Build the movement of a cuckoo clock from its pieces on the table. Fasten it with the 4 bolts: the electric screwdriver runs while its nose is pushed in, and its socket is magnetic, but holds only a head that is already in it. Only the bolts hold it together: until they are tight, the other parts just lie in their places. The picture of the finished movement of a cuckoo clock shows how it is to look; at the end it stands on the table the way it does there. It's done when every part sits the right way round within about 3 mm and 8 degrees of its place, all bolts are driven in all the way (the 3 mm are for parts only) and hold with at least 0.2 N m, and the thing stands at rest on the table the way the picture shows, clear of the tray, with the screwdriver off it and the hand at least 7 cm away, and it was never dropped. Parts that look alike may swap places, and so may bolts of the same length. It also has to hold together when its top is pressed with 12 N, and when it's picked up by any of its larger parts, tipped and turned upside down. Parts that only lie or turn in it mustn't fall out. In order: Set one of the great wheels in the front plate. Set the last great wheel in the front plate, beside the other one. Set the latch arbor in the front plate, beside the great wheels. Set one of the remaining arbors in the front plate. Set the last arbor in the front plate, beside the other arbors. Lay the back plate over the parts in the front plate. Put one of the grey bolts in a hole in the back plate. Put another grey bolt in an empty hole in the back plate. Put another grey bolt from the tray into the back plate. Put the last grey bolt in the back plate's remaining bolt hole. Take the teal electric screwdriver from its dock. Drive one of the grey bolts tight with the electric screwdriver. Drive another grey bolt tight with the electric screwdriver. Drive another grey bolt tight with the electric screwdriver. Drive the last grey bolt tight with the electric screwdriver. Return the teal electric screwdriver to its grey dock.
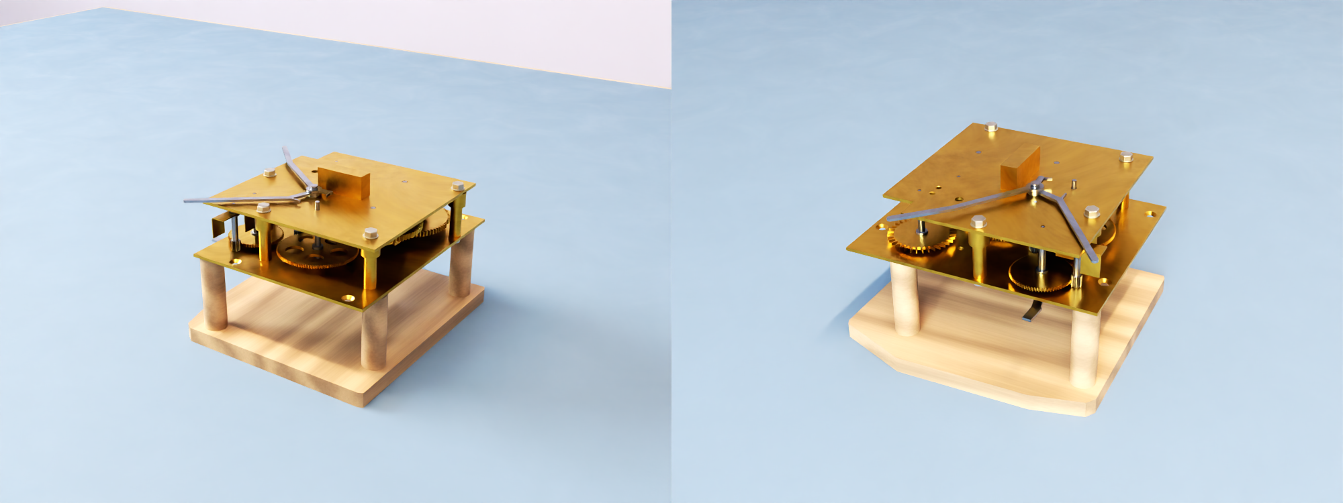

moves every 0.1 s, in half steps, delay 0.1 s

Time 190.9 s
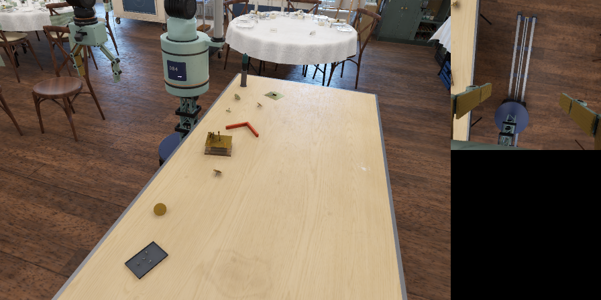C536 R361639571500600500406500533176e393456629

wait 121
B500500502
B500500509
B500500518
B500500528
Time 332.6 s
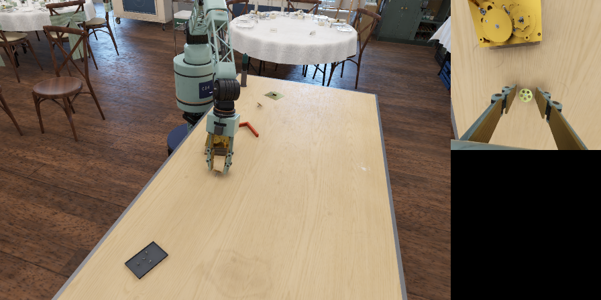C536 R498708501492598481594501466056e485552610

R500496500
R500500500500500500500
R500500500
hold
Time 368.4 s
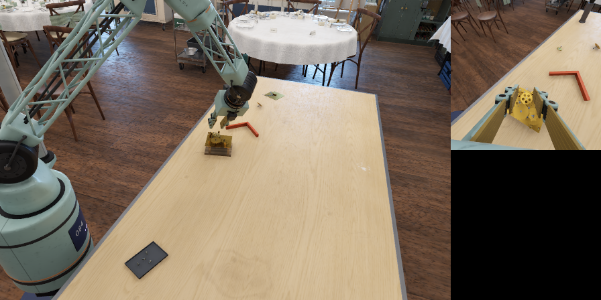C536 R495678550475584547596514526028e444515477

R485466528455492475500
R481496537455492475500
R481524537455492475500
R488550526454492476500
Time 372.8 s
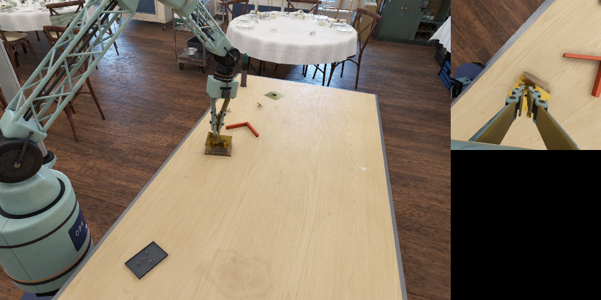C536 R495690551484598492592518535009e441527502

hold
hold
hold
hold
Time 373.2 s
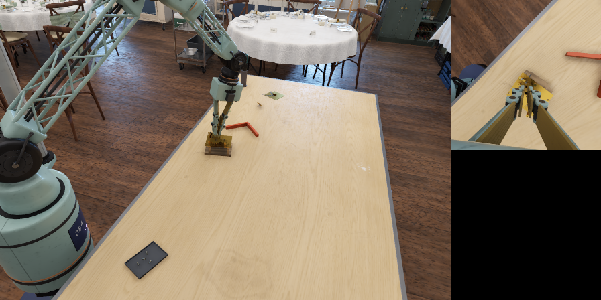C536 R495690550481598492591520536009e442527502

R500502500
R502506499
R502510499
R501510502
hold
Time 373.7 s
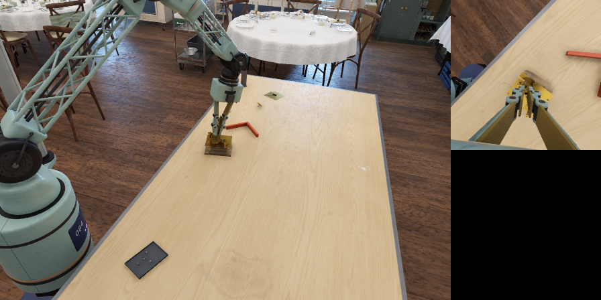C536 R495692549481598492591521536009e442528502

hold
hold
hold
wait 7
R500504500
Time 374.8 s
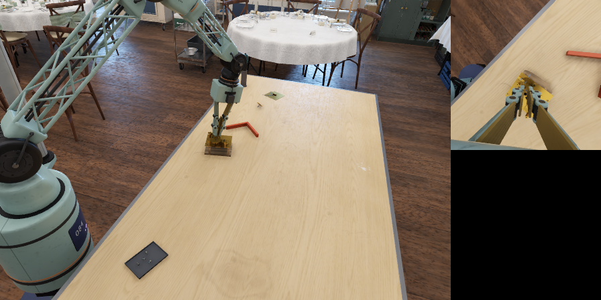C536 R495692550481598492591520536009e442529502

R500508500
hold
hold
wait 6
R497504497503500497500
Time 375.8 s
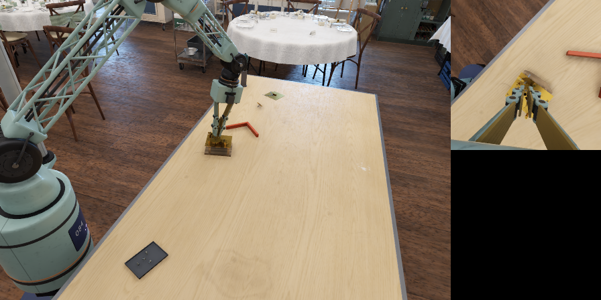C536 R495693550481598492591520536009e443529503

R496504495507500496500
R496504495510490497500
R499504498507478499500
R499504498503470500500
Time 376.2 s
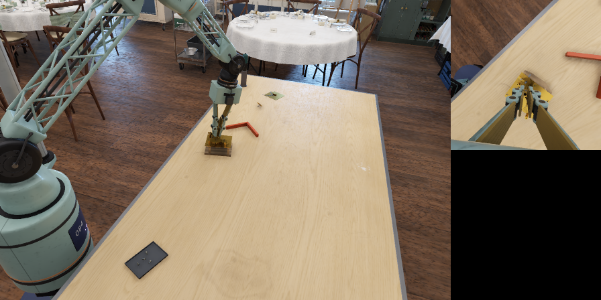C536 R495693549483599498590516541009e441526500

R500504500503466500500
R498504501504466502500
R498504501504468502500
R497504500504474499500
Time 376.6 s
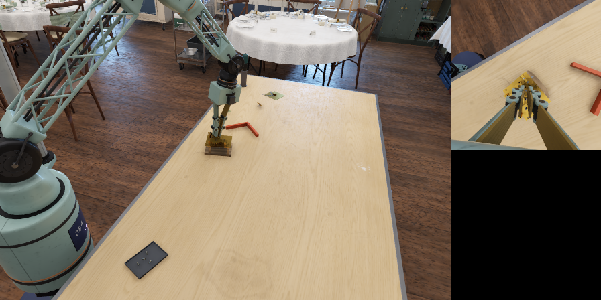C536 R495693549483599497577515562009e441526500

R496502498505480493500
R494502499503488487500
R492502499502496483500
R492502499503492482500
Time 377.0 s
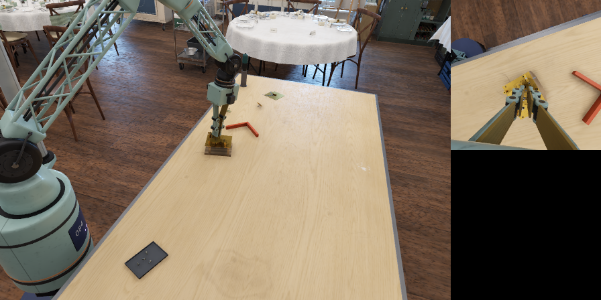C536 R495693549491600498569508572009e437522500

R493502501504482486500
R496502501501474492500
R498504501500470497500
R498504501500480500500
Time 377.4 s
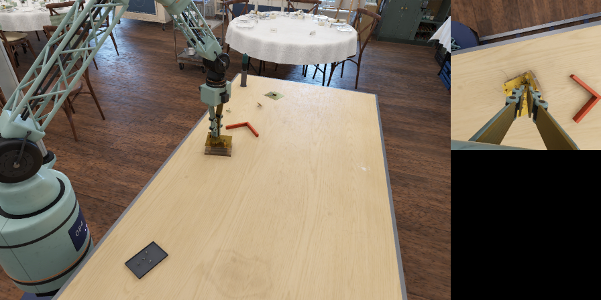C536 R494692550501600499559500581008e432518499

R499504498498492501500
hold
hold
hold
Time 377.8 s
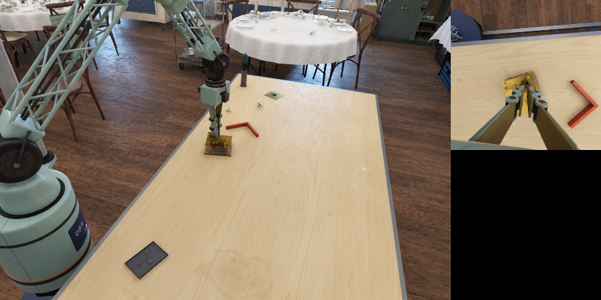C536 R493692550500600499553500585009e433518500

hold
hold
hold
R499502498
R499498498
R500494500
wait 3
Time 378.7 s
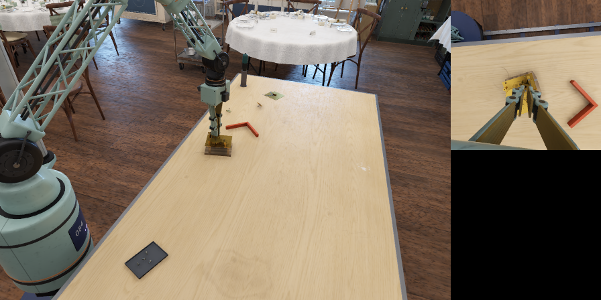C536 R493692550500600499553501585009e432518499

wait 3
R496494501499500498500
R490484506499500496500
R477480514496500493500
R467484520491500486500
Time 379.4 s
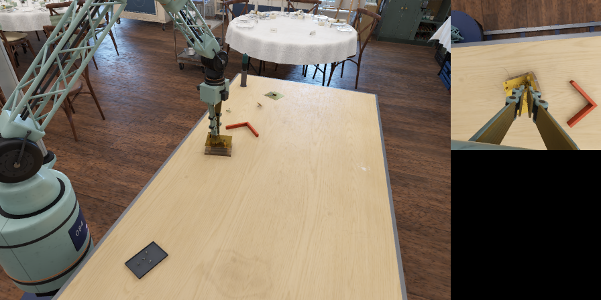C536 R492689551502600498553500585009e429516500

R464490522490500485500
R467492520493500488500
R480496514495500494500
hold
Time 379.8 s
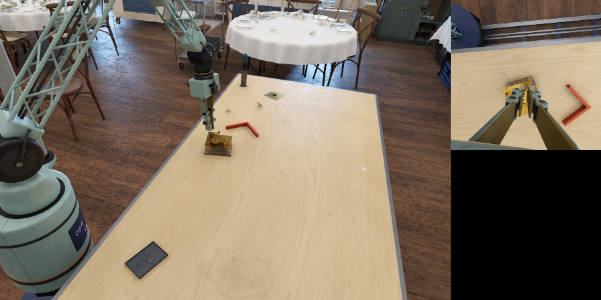C536 R485687555511599493553500585009e420513505

hold
hold
hold
hold
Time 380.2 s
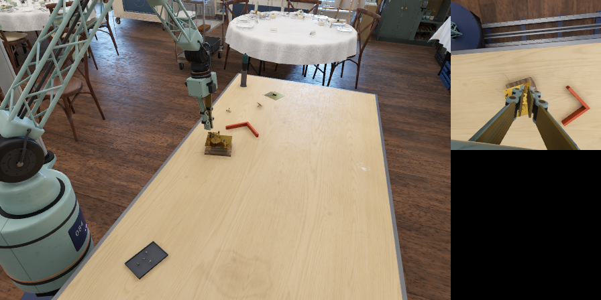C536 R485687555511599492553500585009e420514505

hold
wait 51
R498490491500500500521
R494472477500502500500
R488454458501506502500
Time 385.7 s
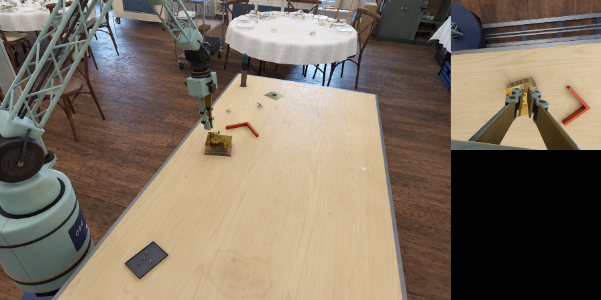C536 R484685553512599492554500584024e419511503

R483444436501510502500
R480440420501512502500
R476438416501514502500
R475442414498514501500
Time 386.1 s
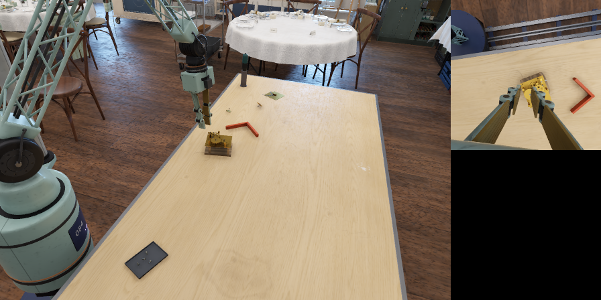C536 R480672537511599494561498579030e412499488

R475444411497516503500
R474450410498518504500
R475460404498518504500
R475470401497518503500
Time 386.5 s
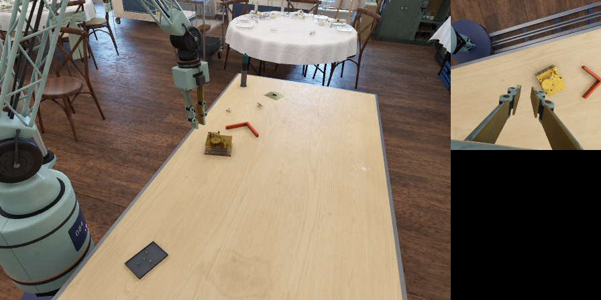C536 R474661517510599494570497571030e403489472

R473480400495520504500
R472490395497522505500
R472498395498522504500
R471502394497522503500
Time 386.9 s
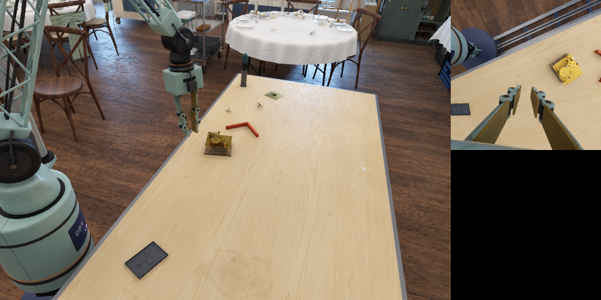C536 R468658495507600494580497560030e396483459

R471502394496522501500
R472500395495524504500
R472498395495524504500
R472500395495524504500
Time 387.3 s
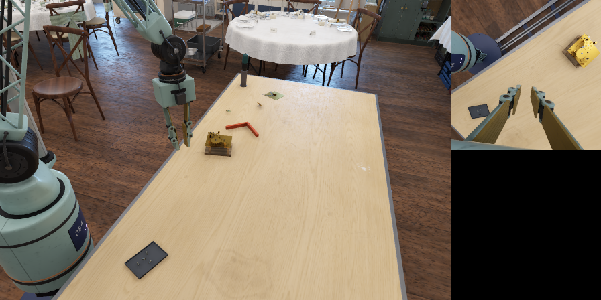C536 R462658472505600494589498545030e391479447

R472502395496524501500
R472502395496524501500
R472500398494524502500
R472498395494526502500
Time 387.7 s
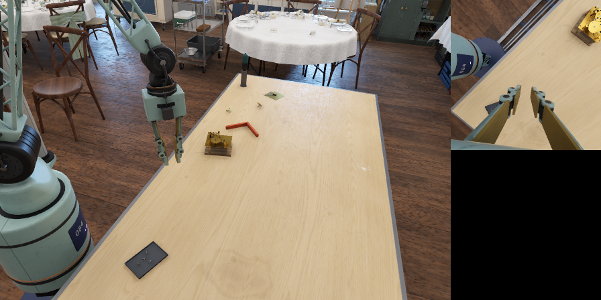C536 R455659450503600494596498529030e386477437

R471500394494526502500
R470500392494524502500
R468500394493524504500
R470500395491526502500
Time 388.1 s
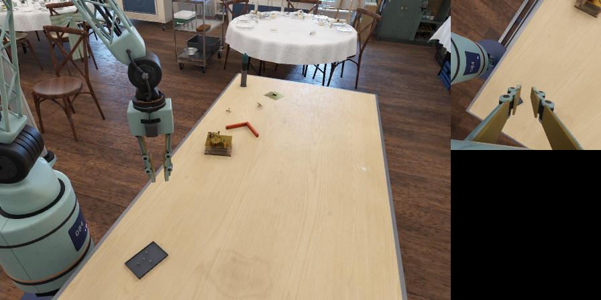C536 R449658427501600495599500511030e381475428

R471500397491526502500
R471500397491524502500
R472500398491524502500
R473500400491524505500
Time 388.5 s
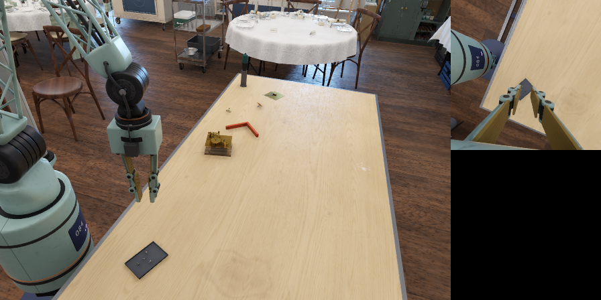C536 R442658405500600494600500492030e378475420

R475498401491524505500
R475498401490522503500
R471498399491522502500
R471500397491522502500
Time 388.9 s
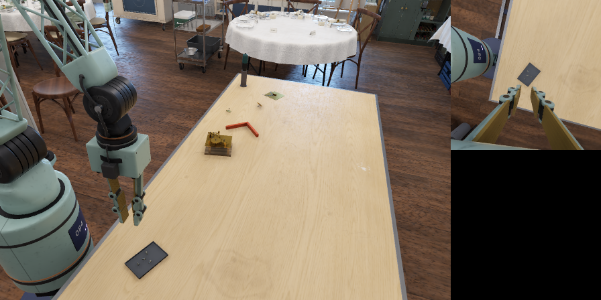C536 R437658383498600494597501475030e377475413

R472502395491522505500
R471500397491520505500
R471502394491520505500
R470502395490520503500
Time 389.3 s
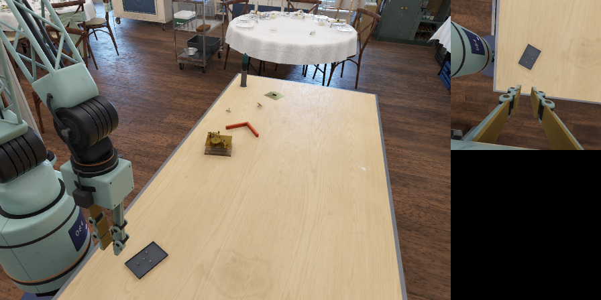C536 R430658361496600494592502460030e378476404

R474510394490518503500
R472516395491518505500
R472524395491518505500
R472528398491516505500
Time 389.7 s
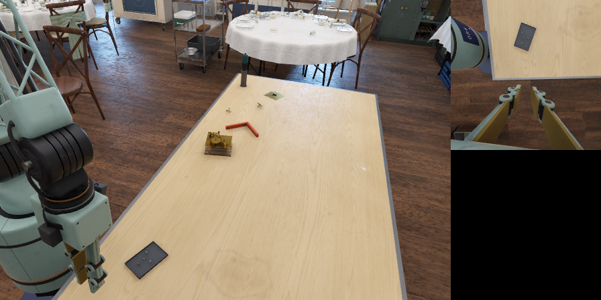C536 R424662338494600493585502448030e381479391

R472532401493516504500
R475534404491514502500
R476534408491512502500
R480532420493510504500
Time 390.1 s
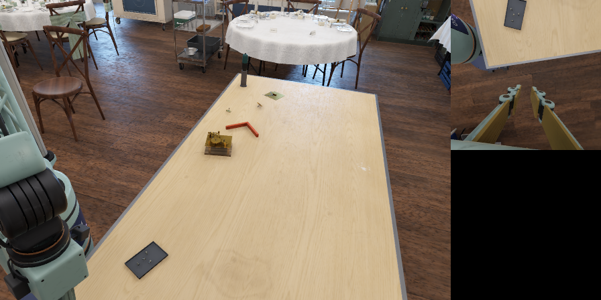C536 R418669318493599493579501439030e385485375

R482528434493508504500
R486518452
R491508474
hold
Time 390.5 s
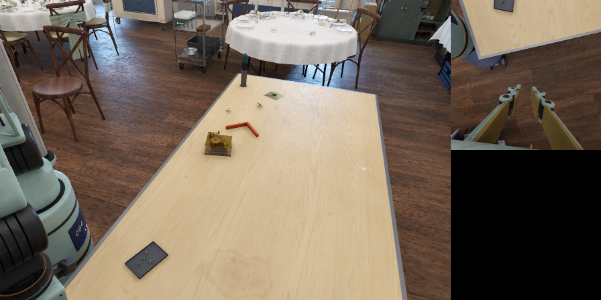C536 R415673308492599492577501436030e386488366

hold
hold
hold
B501501500
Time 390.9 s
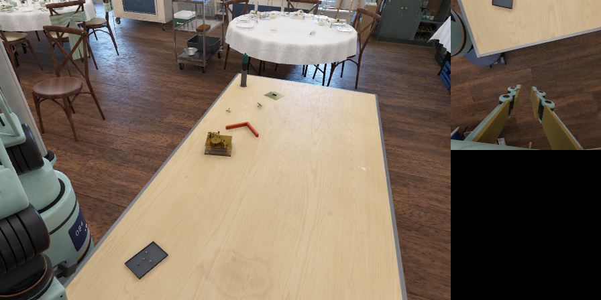C536 R415673307491599490577500436030e387488367

R500500500500502500500 B502504500
B504509500
B506514500
B508519500
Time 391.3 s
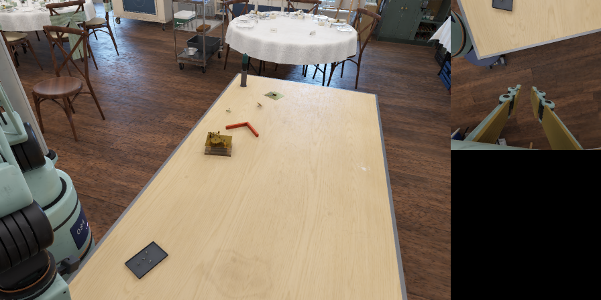C536 R416673311491599490576501435030e388488370

B511523500
B513527500
B514532500
B516536500
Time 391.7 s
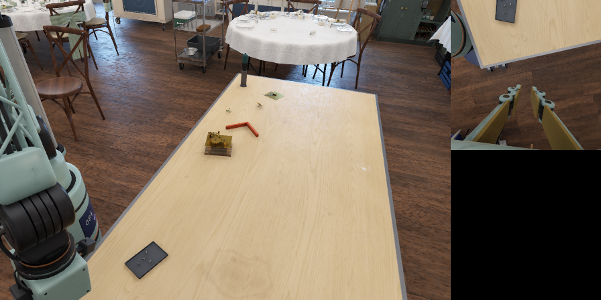C536 R420673323491599490576501435030e392488382

B519539500
B520542500
B520546500
B522550500
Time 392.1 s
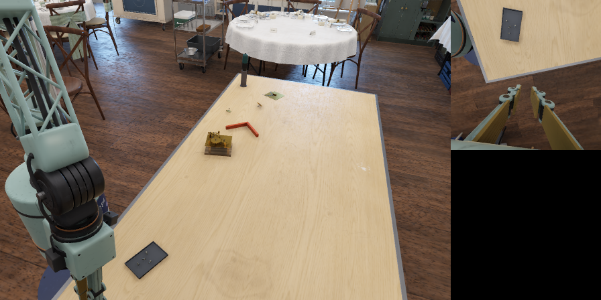C536 R427673342491599490576501435030e399488401

B525553500
B526555500
B526558500
B527561500
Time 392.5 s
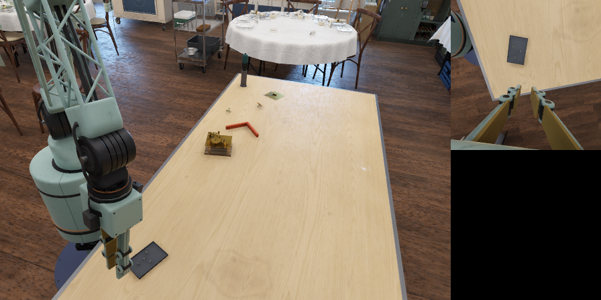C536 R436673367491599490576501435030e408488426

B529563500
B530564500
B530565500
B530566500
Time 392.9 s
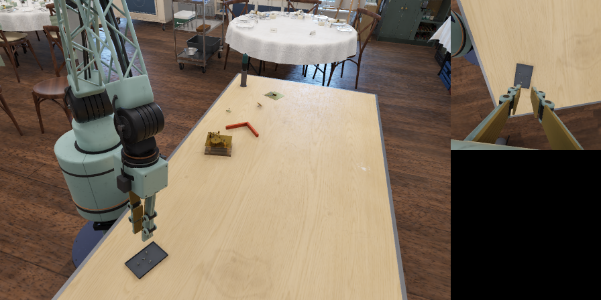C536 R447673396491599490576500435030e418488455

B531567500
B531568500
B531568500
B531568500
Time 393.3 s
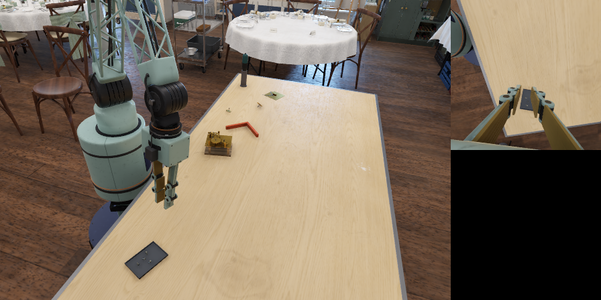C536 R457673427491599490576500435030e429488486

B531567500
B531566500
B530565500
B529564500
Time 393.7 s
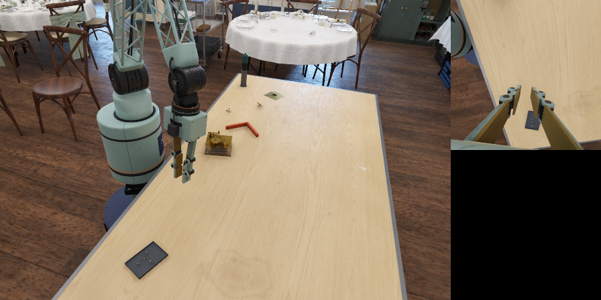C536 R468673457491599490576500435030e440488516

B528562500
B528561500
B526558500
B525555499
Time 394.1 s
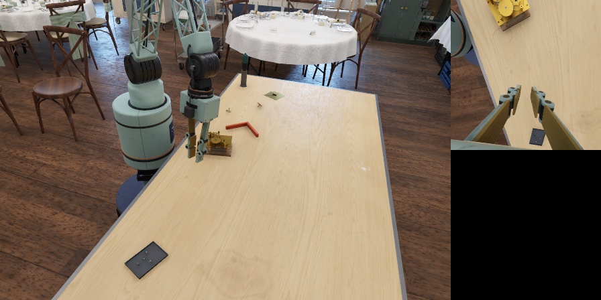C536 R478673484491599490576500435030e449488544

B524552500
B522549500
B521546500
B520542500
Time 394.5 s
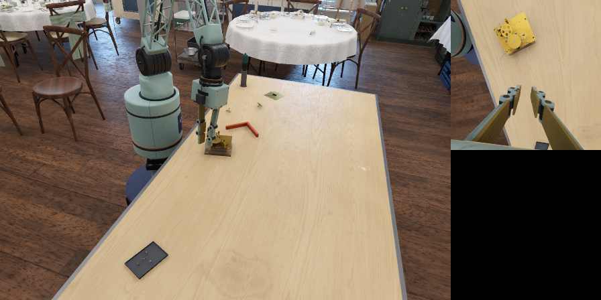C536 R486673507491599490576500435030e457488566

B518539500
B516535500
B514531500
B512527500
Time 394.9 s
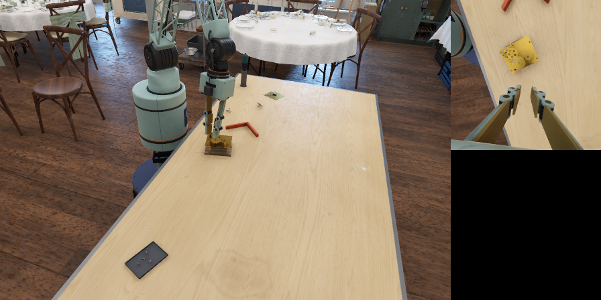C536 R491673523491599490576500435030e463488583

B510522500
B508517500
B506513500
B504509500
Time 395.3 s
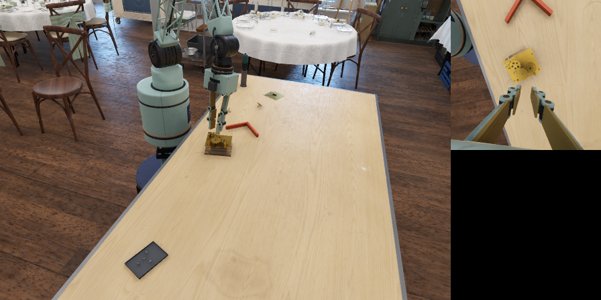C536 R494673531491599490576500435030e466488591

B502505500
B501503500
B502504500
B505509500
